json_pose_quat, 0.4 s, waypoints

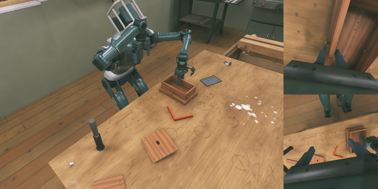R 324 -138 338, 0 0 -100, 0 100 0, 110. L 464 130 66, 1 0 -100, -4 -100 0, 30. Base. Camera 1052 -873 905, -54 54 -65, 73 69 -5
{"right": {"position": [0.324, -0.138, 0.338], "rotation": [0.001, 0.000, 1.000, 0.000], "gripper": 0.110}, "left": {"position": [0.464, 0.130, 0.066], "rotation": [0.001, 1.000, -0.020, 0.003], "gripper": 0.030}, "base": [0.000, 0.000, 0.000]}

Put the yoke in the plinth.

{"right": {"position": [0.324, -0.138, 0.339]}, "left": {"position": [0.464, 0.130, 0.120]}}
